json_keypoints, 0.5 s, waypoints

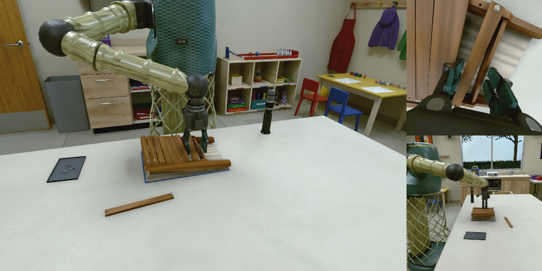R 648 45 61, 0 0 -100, -21 98 0, 52. Base. Camera 1463 4 517, -89 8 -45, 8 100 2
{"arm": {"points": [648.1, 45.8, 180.9, 655.9, 10.1, 61.1, 641.0, 80.8, 60.8]}, "base": [0.0, 0.0, 0.000]}

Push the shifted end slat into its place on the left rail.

{"arm": {"points": [648.2, 45.7, 180.8, 656.0, 9.9, 60.9, 641.1, 80.7, 60.6]}}
